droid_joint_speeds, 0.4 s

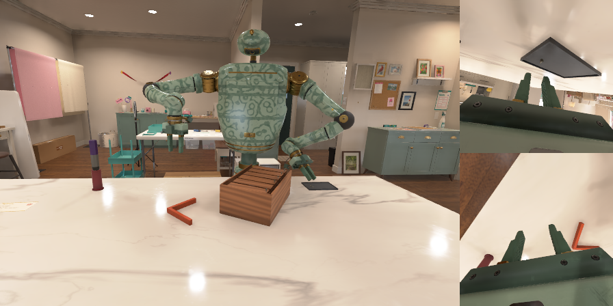R joints 65 70 -78 118 103 -97 -82, 378 -331 187, 0 0 -100, 34 94 0, 48. L joints 47 48 -125 122 35 -135 17, 261 314 50, 64 45 -62, -59 81 -2, 22. Torso joints 390. Base. Camera 1384 17 417, -97 -10 -23, -10 99 2

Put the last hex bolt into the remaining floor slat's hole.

[0.00, 0.00, 0.00, 0.01, 0.01, -0.01, 0.00, 0.57, -0.08, -0.03, 0.01, -0.15, -0.13, 0.14, -0.12, 0.80, -0.002, 0.000, 0.000, 0.000]
